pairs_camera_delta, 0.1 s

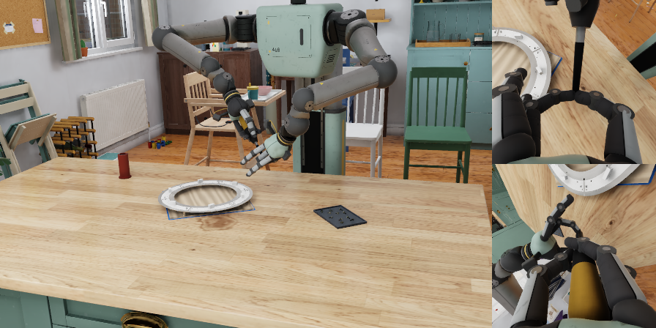R 23 -101 1879, 44 82 -37, -5 44 90, 22, tips 0 -7 144, 23 -4 141, 0 33 146, -23 -7 140. L 66 -4 1855, -38 52 77, 82 -19 54, 0, tips 0 9 128, 23 -78 145, 0 -5 130, -23 -78 145. Base. Camera 622, -4 -96 -28

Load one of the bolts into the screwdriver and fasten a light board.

R: position x=-3 y=+1 z=+0 rotation rx=+4.9 ry=+10.2 rz=-4.2 grip=-15 thumb thumb_x=+0 thumb_y=+20 thumb_z=-11 index index_x=+0 index_y=-2 index_z=-1 middle middle_x=+0 middle_y=-27 middle_z=-8 ring ring_x=+0 ring_y=+0 ring_z=+0 | L: position x=+1 y=+0 z=-1 rotation rx=-1.7 ry=+0.4 rz=-1.1 grip=+1 thumb thumb_x=+0 thumb_y=-4 thumb_z=-2 index index_x=+0 index_y=+0 index_z=+0 middle middle_x=+0 middle_y=+6 middle_z=-4 ring ring_x=+0 ring_y=+0 ring_z=+0 | base forward=+0 left=+0 turn_left=+0.0
